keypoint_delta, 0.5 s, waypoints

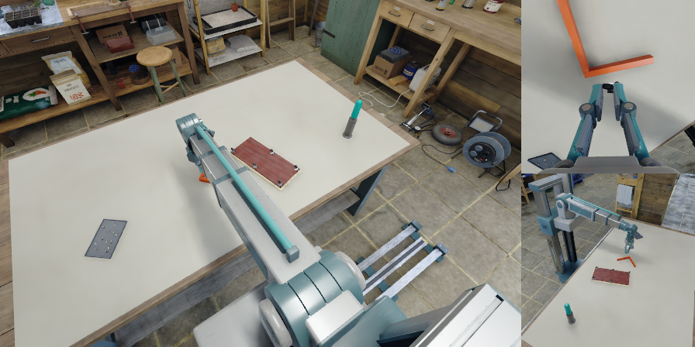R -228 807 639, 6 100 -3, 92 -6 -39, 14. Base. Camera 902, 0 79 61, 100 0 0

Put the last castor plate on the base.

R602515626533479594522484592
